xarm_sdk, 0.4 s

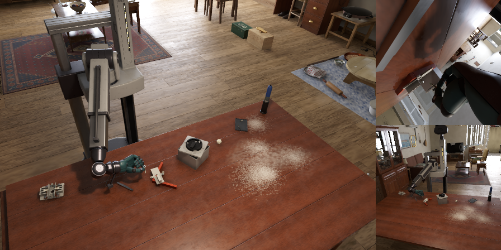R 613 15 842, 61 79 -2, -74 57 -35, 0, tips 18 41 104, 20 53 103, 7 33 75, -8 29 68, -18 31 61. Base. Camera 1476 -261 1919, -65 38 -66, 48 88 3
arm.set_servo_cartesian([613.4, 14.8, 842.1, -94.0, 69.4, -41.6])
arm.set_gripper_position(0)
arm.move_thumb(17.7, 40.9, 103.6)
arm.move_index(20.2, 53.5, 102.7)
arm.move_middle(7.0, 33.4, 75.5)
arm.move_ring(-8.3, 29.1, 67.7)
arm.move_little(-17.6, 30.6, 60.6)
base.move(0.0, 0.0, 0.0)

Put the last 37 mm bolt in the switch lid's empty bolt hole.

arm.set_servo_cartesian([627.8, 36.2, 824.0, -94.1, 70.1, -41.6])
arm.move_thumb(17.7, 43.0, 102.5)
arm.move_index(20.6, 50.7, 100.7)
arm.move_middle(7.0, 33.5, 75.5)
arm.move_ring(-8.8, 29.2, 66.9)
arm.move_little(-16.5, 30.8, 61.2)
base.move(0.0, -0.1, 0.0)
